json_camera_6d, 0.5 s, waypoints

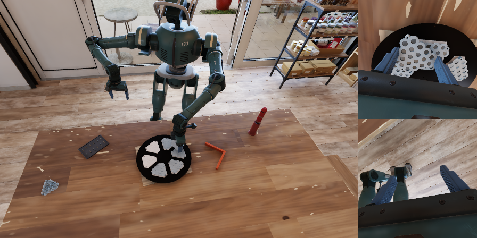R -387 -143 1250, -3 66 75, -99 -10 4, 92. L -2 147 1091, -4 65 75, 18 75 -64, 74. Base. Camera 983, 4 -66 -75
{"right": {"position": [-0.387, -0.143, 1.250], "rotation": [-0.107, 0.745, -0.659, -0.994, -0.103, 0.045], "gripper": 0.092}, "left": {"position": [-0.002, 0.147, 1.091], "rotation": [0.983, -0.111, 0.148, 0.181, 0.748, -0.639], "gripper": 0.074}, "base": [0.000, 0.000, 0.000]}

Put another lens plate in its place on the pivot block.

{"right": {"position": [-0.387, -0.143, 1.250], "rotation": [-0.107, 0.744, -0.660, -0.994, -0.103, 0.045], "gripper": 0.092}, "left": {"position": [-0.002, 0.147, 1.091], "rotation": [0.983, -0.110, 0.148, 0.180, 0.747, -0.639], "gripper": 0.069}, "base": [0.011, -0.081, 0.097]}
